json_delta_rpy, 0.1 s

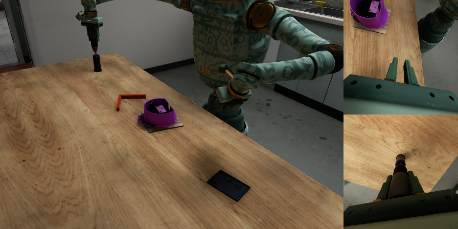R 490 -590 192, 0 0 -100, 57 -82 0, 37. L 377 340 155, -14 -55 -82, -97 25 0, 16. Base. Camera 1034 951 649, -50 -70 -52, -82 57 2

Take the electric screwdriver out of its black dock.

{"right": {"position": {"x": 0.3, "y": -0.5, "z": 19.0}, "grip": 0.25}}
